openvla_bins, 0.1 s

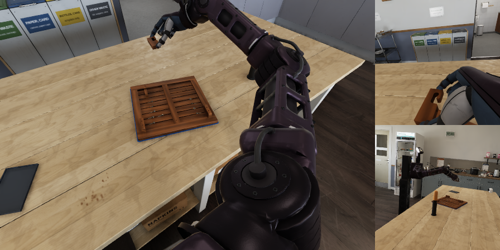R -103 -275 584, -66 67 35, -39 -70 59, 38, tips 13 5 105, 13 74 106, 6 38 53, -8 36 47, -18 35 42. Base. Head -51 50. Camera 1299, 0 -64 -77

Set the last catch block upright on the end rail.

131 130 135 132 138 121 74 128 128 128 128 128 128 128 128 128 128 128 128 128 128 128 128 128 128 128 128
